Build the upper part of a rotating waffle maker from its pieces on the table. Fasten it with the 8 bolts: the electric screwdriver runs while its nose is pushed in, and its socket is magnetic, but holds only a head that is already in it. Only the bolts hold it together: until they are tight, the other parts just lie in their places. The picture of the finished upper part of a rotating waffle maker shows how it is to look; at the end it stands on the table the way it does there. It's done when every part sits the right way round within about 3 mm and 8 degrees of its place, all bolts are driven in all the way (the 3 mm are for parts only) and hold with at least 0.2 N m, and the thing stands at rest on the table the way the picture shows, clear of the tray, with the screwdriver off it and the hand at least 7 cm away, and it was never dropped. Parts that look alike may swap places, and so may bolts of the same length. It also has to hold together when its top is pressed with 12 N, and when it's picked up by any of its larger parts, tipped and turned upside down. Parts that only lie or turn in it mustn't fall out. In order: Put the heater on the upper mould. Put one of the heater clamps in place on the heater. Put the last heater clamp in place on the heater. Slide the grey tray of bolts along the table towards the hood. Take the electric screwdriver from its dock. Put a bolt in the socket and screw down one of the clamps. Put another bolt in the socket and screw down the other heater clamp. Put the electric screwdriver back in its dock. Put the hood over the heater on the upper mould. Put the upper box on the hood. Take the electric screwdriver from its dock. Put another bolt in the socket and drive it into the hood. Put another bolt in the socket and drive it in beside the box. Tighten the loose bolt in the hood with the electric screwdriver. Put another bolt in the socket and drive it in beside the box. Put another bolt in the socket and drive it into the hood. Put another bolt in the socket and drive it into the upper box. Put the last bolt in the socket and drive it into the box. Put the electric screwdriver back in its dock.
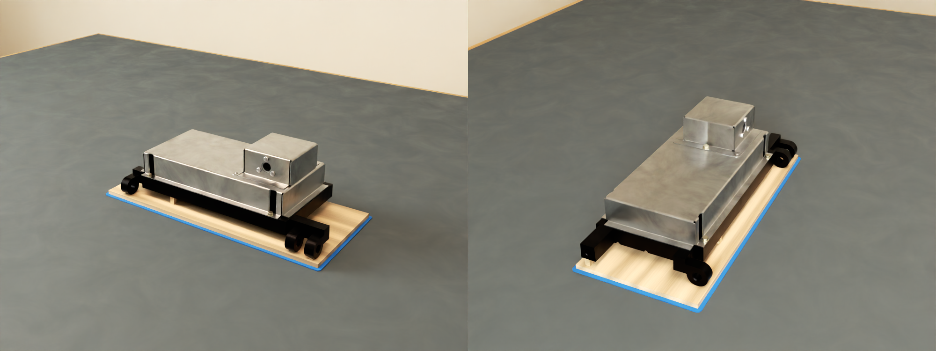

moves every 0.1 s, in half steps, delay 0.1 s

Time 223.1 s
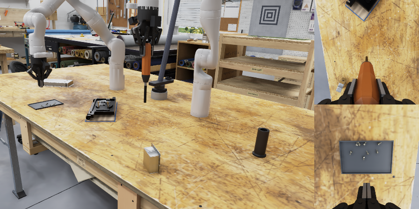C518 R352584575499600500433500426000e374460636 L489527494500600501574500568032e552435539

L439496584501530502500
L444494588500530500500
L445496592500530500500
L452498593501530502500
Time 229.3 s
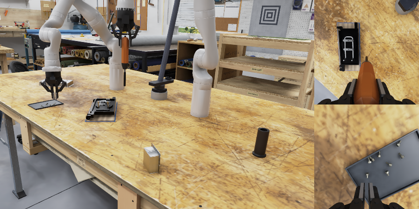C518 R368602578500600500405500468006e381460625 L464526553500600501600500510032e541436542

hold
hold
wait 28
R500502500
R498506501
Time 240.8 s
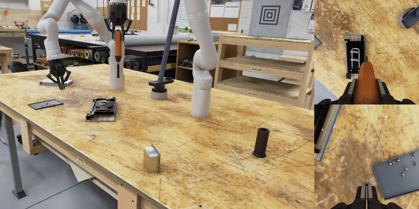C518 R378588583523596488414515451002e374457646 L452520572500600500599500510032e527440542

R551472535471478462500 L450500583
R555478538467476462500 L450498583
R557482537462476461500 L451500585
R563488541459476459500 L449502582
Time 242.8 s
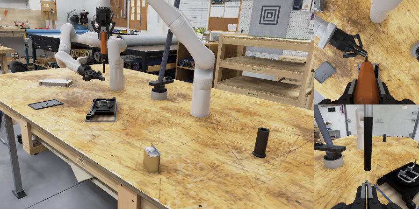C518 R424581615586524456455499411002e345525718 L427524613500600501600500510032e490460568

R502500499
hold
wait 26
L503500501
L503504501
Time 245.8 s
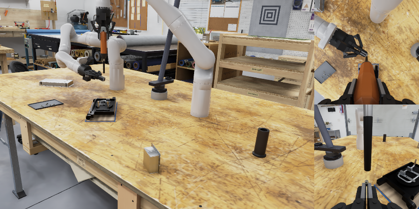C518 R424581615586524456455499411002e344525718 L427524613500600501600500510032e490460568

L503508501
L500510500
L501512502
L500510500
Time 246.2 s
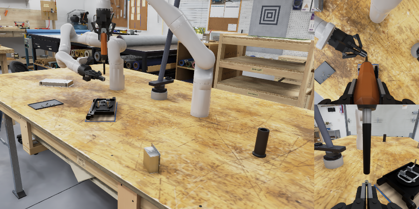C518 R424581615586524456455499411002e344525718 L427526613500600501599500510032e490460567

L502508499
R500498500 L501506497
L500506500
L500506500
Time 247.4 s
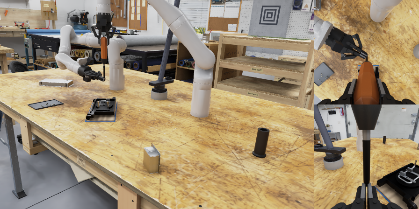C518 R424582615587520455454500411002e344531719 L427531613499600501599501510032e490459566

R502498499494498490500 L498508501
R502498499496500491500 L498504501
R503498501498500494500 L501498502
L501496502
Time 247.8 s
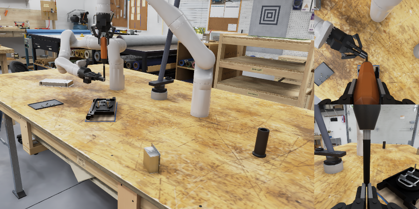C518 R424582615588513455455499411002e344536719 L427531613500600500599500510032e490460566

hold
hold
hold
hold
R499498498
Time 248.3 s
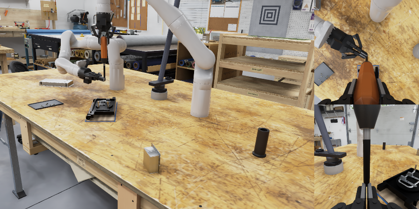C518 R425582615588513455455499411002e344537720 L427530613500600500600500510032e490460566

hold
hold
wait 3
R500500500499500498514
R500500500499500498509
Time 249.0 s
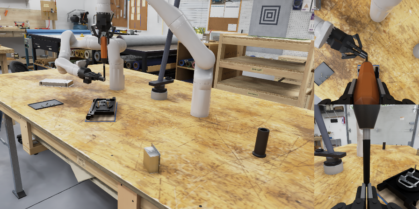C518 R425582615588513455455499411002e344536719 L427530613500600500600500510032e490460566

R500500500500500500500
hold
hold
hold
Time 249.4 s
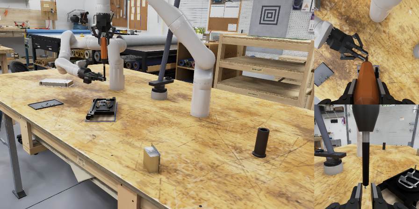C518 R425582615588512455455499411015e344537719 L427531614500600501600500510032e490460566

hold
hold
hold
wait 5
L500488500
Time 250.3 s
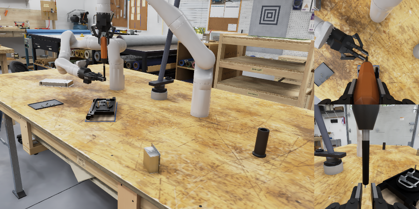C518 R425582615588512455455499411015e344537719 L427531614500600501600500510032e490460566

L499470498
L503466481
L510478450
R492498497 L510492442
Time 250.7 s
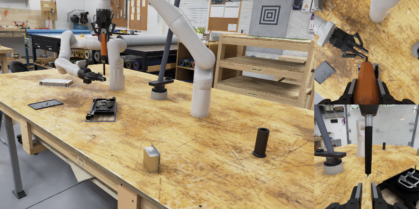C518 R425582615588512455455499411015e344537719 L428526609499600500600500510032e492458564

R479496487 L506496467
R460488476504500505500
R444476465509500511500
R433462459517500519503
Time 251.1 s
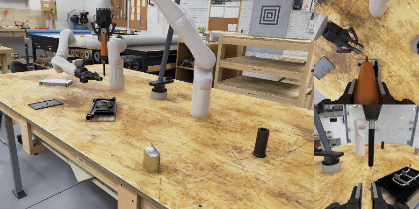C518 R418580611588515455454500411015e343534717 L429526605500600501600500510032e494456560

R430454456525502529503 L500498500
R429454454529504538485
R425460451533504543500
R423472450534506546500
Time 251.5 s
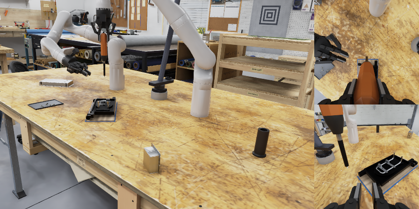C518 R401570600578548460452507413012e346495700 L429526605500600501600500510032e493456561

R418486449535508548500
R417508450535508548500 L503504477
R417526450533508549500 L510514440
R420542453531510548500 L514522408
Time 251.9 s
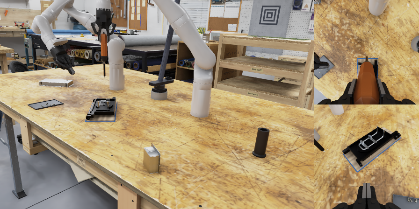C518 R386570590557577471445510417000e355473683 L429527602500600500600500510032e494456560

R423552456528510547500 L520524401
R424560458527510545500 L520524403
R427564459525510544500 L518526404
R433566463522510543514 L517530415e529490449
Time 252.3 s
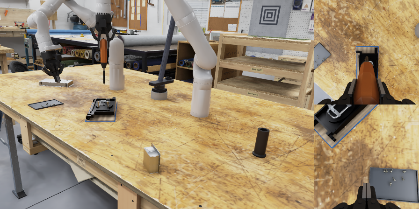C518 R370581581528595486436507423000e363463658 L433532581499600501600501510032e503450547

R441566468521508539508 L514534436
R455560475517506530500 L507532460
R470552486510504520500 L504528479
R484544494505502513500 L503526492
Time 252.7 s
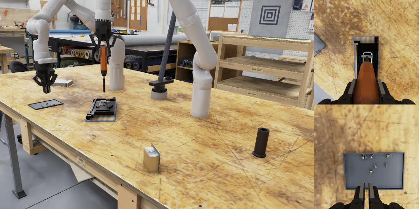C518 R359593574504600498431502427006e369464636 L435540569499600501600501510032e508449538

R494540500 L502526499
R497534503 L500524500
R497530503501500502500 L500522500
R503522501 L498514501
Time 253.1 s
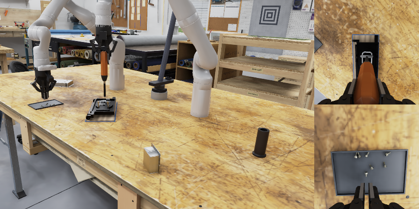C518 R357601573500600500431500428006e369468629 L436546568499600501600501510032e507450537

R503512501 L500506500
hold
R500500500
hold
hold
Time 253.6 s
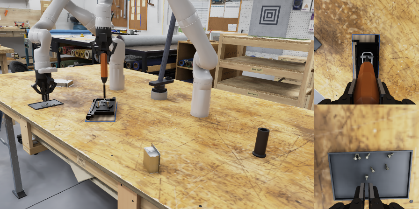C518 R358602573500600500431500428006e369468629 L436547568500600501600500510032e506450537

hold
hold
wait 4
L502500499
hold
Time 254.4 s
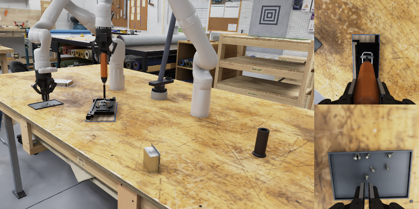C518 R358602573500600500431500428006e369468629 L436547568500600501600500510032e506450537

L501500497
L501500497
L501502497
L500504500
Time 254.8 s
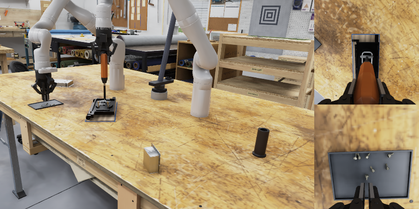C518 R358602573500600500431500428006e368468629 L436548568500600501600500510032e506450537

L500504500
L502506499
L502506499
L500506500
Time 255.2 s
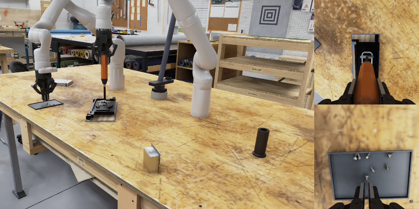C518 R358602573500600500431500428006e368468629 L436550568500600501600500510032e506450537

L500504500
L500498500
hold
hold
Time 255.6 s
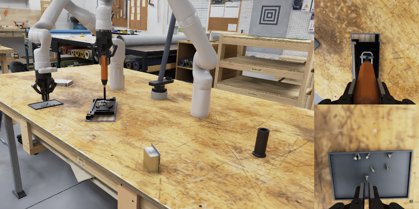C518 R358602573500600500431500428006e368468629 L436550568499600501600501510032e506450537

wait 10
L500498500
L500502500
L500506500
L500508500
L500510500
L500510500
hold
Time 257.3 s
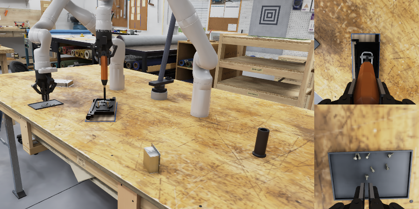C518 R358602573500600500431500428006e368468629 L436551568500600501600500510032e506450537

hold
hold
hold
hold
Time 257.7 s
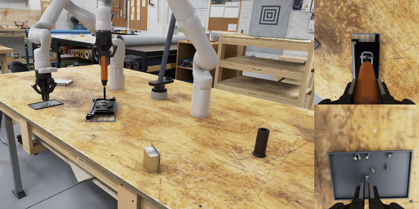C518 R358602573500600500431500428006e368468629 L436551568500600501600500510032e505450537

hold
L500508500
L500510500
hold
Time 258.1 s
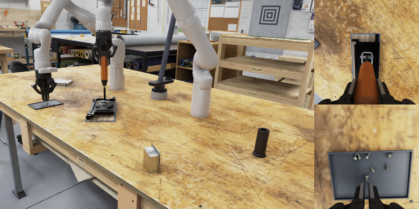C518 R358602573500600500431500428006e368468629 L436551568500600501600500510032e505450537

hold
hold
hold
L503510501
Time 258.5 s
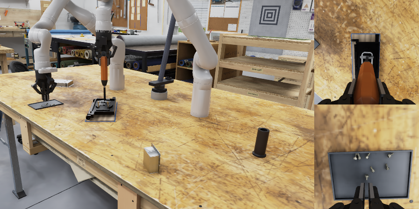C518 R358602573500600500431500428006e368468629 L436551568500600501600500510032e505451537

hold
hold
L500508500
hold
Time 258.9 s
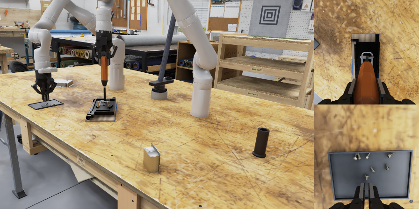C518 R358602573500600500431500428006e368468629 L436551568500600500600500510032e505450537

hold
L502510499
hold
hold
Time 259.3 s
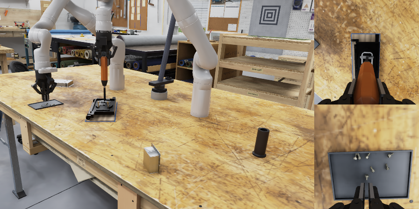C518 R358602573500600500431500428006e368468629 L436552568500600500600500510032e505451537

hold
hold
L500510500
hold
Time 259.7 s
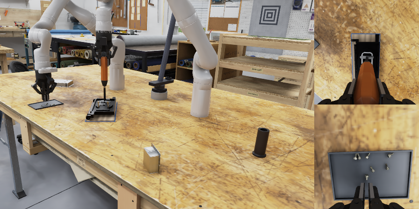C518 R358602573500600500431500428006e368468629 L436552568500600501600500510032e505451537

hold
hold
L502510499
hold
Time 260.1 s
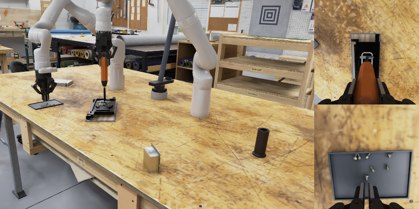C518 R358602573500600500431500428006e368468629 L436552568500600500600500510032e505451537

hold
hold
L501510502
hold
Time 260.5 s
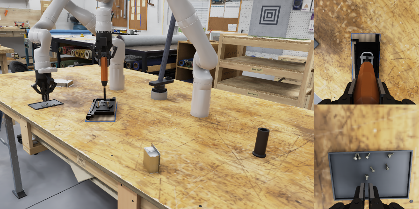C518 R358602573500600500431500428006e368468629 L436552568500600501599500510032e505451537

hold
L502510499
hold
hold
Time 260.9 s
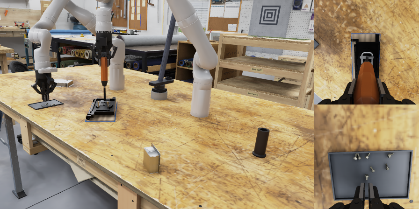C518 R358602573500600500431500428006e368468629 L436552568500600500600500510032e505451537

hold
R500502500500498500500
R500506500500494500500
R500510500500492500500
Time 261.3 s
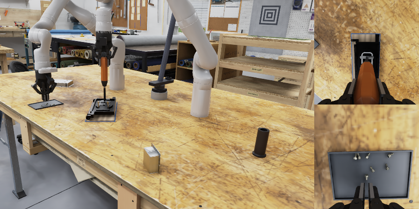C518 R358603573500600500432500427006e368468629 L436552568500600500600500510032e505451537

R500512500
R500510500
R500508500
R500506500
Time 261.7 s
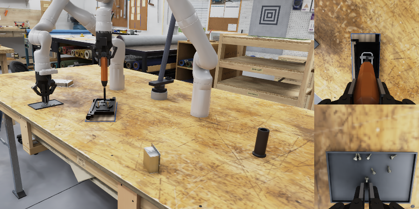C518 R358605573500600500434500425006e367470628 L436552568500600500600500510032e505451537

hold
hold
R502500499
R504500498
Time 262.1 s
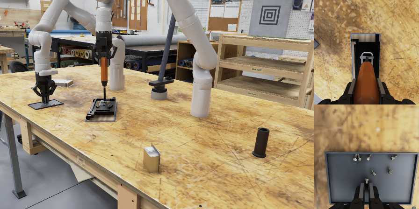C518 R358605573500600500434500425006e367470628 L436552568500600500600500510032e505451537

R505500496
R505502496
hold
R500504500
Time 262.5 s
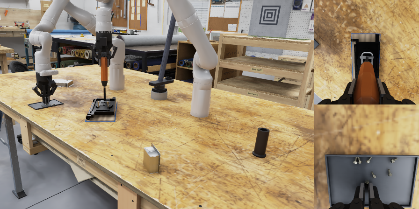C518 R359606572500600500434500425006e368470627 L436552568500600500600500510032e505451537

R500504500500500500495 L500508500
hold
hold
hold
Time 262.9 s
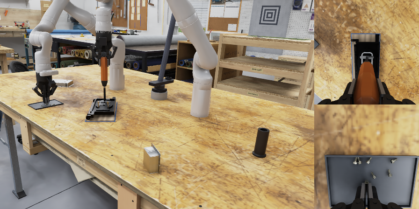C518 R359606572499600500434500425002e368470627 L436552568500600500600500510032e505451537

hold
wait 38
R501500502
R501486502 L502500499
R506464504498500496500 L500490500
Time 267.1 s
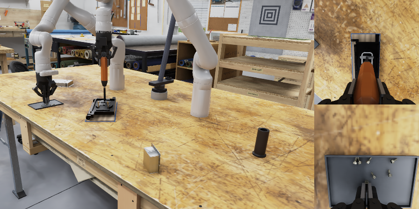C518 R359606573500600500434500425002e368470627 L436552568500600500600500510032e505451537

R518440512493498488500 L500484500
R536430524487494475500 L501474502
R553428534481492465500 L499456503
R564432540478492457500 L498446505
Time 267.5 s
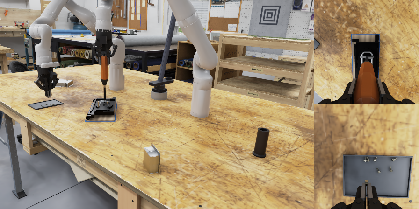C518 R363595575508600495435502424002e367465638 L436549568499600501600500510032e506450537

R575446549473490451500 L494438522
R582460552469488446500 L489432548
R588476556465488443500 L485442573
R590484556463490442500 L483456585
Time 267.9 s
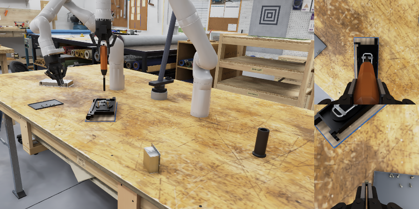C518 R380582587544587477444507418002e355472672 L434535575499600501600501510032e505449543

R589490558461490443500 L484468591
R589490558461492443500 L484468591
R589490558462494444500 L484468591
R589492558464494450500 L483466589
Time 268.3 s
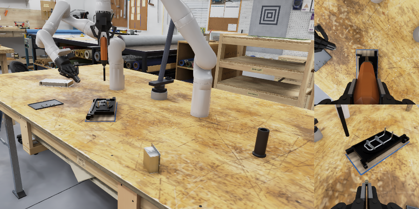C518 R396580597572559463451505413002e345493694 L431529591500600501600500510032e499452551

R588494556471496460500 L484470580
R583496554480496474500 L485478567
R567500546490498487500 L490488550
R549504536 L495494535
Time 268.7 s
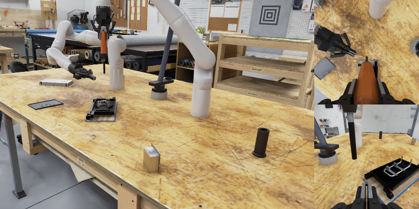C518 R416579611586525456455500411002e344524716 L428522610500600501599500510032e490459567

R532510526 L496500517
R522512517500500500500 L498504505
R511510506 L499506498
R508506499 L499504498
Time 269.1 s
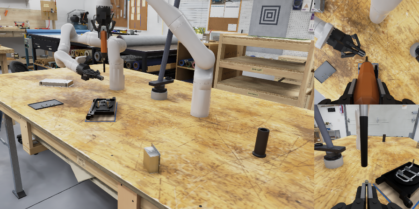C518 R423581616586524455454499411002e345526720 L427523613500600501600500510032e490460568

R506502498
R506500498 L500500500
R503502497
hold
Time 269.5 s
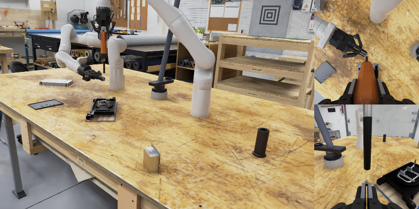C518 R424581615586524456454499411002e345526719 L427524613500600501600500510032e490460568

R502500499
hold
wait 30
L500500500
L501502502
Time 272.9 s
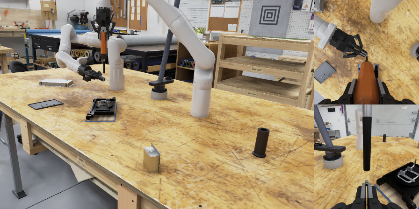C518 R424582615586524456454499411002e345526718 L427524613500600501600500510032e490460568

L503508501
L502510499
L499512498
L500510500
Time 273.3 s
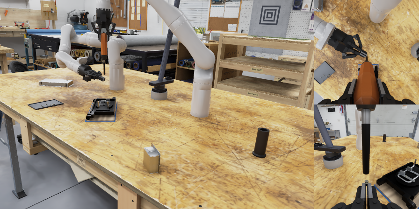C518 R424582615586524456454499411002e345526718 L427526613500600501600500510032e490460567

L500508500
L500506500
L500506500
L500506500
